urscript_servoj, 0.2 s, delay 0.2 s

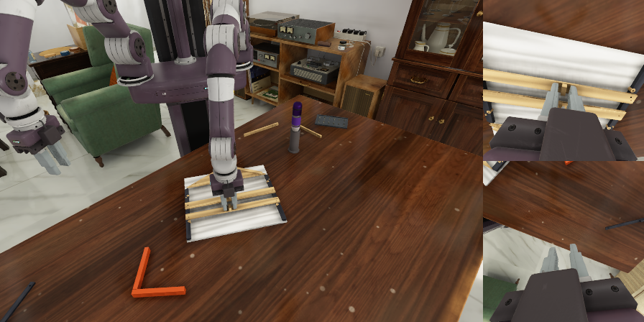R joints 25 29 17 91 0 44 -90, 447 -369 1027, 0 0 -100, 90 -43 0, 25. L joints -18 57 35 59 -1 28 16, 491 51 796, 1 0 -100, -3 -100 0, 21. Torso joints 774. Base. Camera 1050 -6 1423, -76 15 -63, 23 97 -5
servoj([0.4383, 0.4977, 0.2932, 1.5893, 0.0001, 0.7616, -1.5706]) # right
rq_move(187) # right
servoj([-0.3117, 0.9995, 0.6149, 1.0284, -0.0117, 0.4972, 0.2790]) # left
rq_move(199) # left
set_torso([0.774])
set_base([0.000, 0.000, 0.0000])

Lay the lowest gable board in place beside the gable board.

servoj([0.4516, 0.6851, 0.3016, 1.4437, -0.0033, 0.7070, -1.4523]) # right
servoj([-0.3049, 0.9148, 0.6264, 1.0847, -0.0127, 0.5124, 0.2731]) # left
rq_move(196) # left
